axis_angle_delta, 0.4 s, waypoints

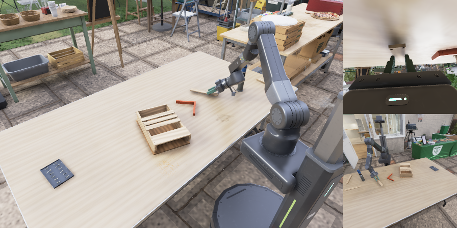R 689 -42 792, 59 50 -64, -64 77 0, 27. Base. Camera -418 810 1645, 71 -36 -61, -45 -89 0

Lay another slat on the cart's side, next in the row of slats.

position: -4.1 5.5 13.4; rotation: -0.66 0.62 0.43 26.7; gripper: 0.0
base: 0.0 0.0 0.0
